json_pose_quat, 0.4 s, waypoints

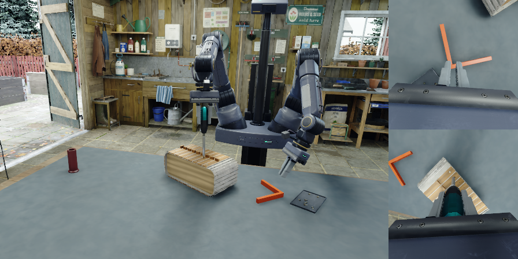R 560 -226 299, 14 6 -99, 36 -93 -1, 31. L 544 104 105, 14 -40 -91, -93 -36 1, 10. Base. Camera 1608 -47 567, -94 -20 -28, -21 98 3
{"right": {"position": [0.560, -0.226, 0.299], "rotation": [0.018, -0.980, -0.180, -0.077], "gripper": 0.031}, "left": {"position": [0.544, 0.104, 0.105], "rotation": [0.128, 0.805, -0.552, 0.174], "gripper": 0.010}, "base": [0.000, 0.000, 0.000]}

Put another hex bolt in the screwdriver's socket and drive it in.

{"right": {"position": [0.561, -0.232, 0.292], "rotation": [0.016, -0.981, -0.180, -0.077], "gripper": 0.000}, "left": {"position": [0.550, 0.186, 0.068], "rotation": [0.009, 0.854, -0.520, 0.008]}}
